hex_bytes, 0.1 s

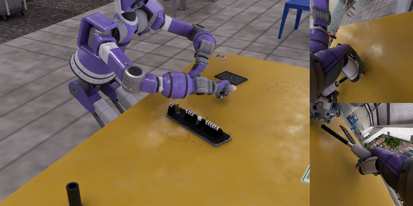R 315 889 1658, 53 84 11, 50 -41 76, 0, tips 35 64 102, 20 38 67, 6 37 67, -9 35 60. L 175 900 1768, 18 95 -24, 79 0 61, 0, tips 18 -41 106, 19 -53 107, 7 -45 63, -10 -43 56. Base. Camera 905, -2 48 88, 100 3 0

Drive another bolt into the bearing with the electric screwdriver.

800800800800800800FFF8008008007F28017F580080080080080080080F80C81A800800800FFF800800800800800800800800800800800800800800800
